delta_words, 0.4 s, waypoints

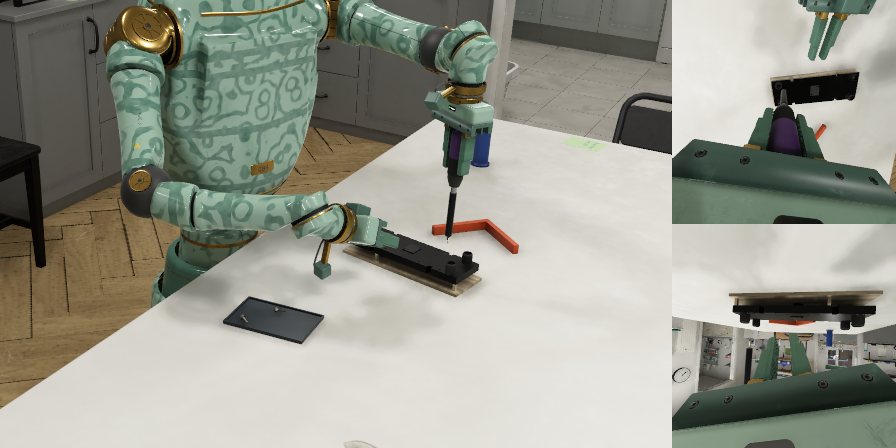R 128 758 1568, 68 47 56, -71 25 65, 17. L 240 604 1571, -1 100 1, -53 -1 85, 31. Base. Camera 851, 2 42 91, 100 -5 0

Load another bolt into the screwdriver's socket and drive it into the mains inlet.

R left 5 down 1 near 3 tipnear 2 L right 3 down 1 near 2 close 30
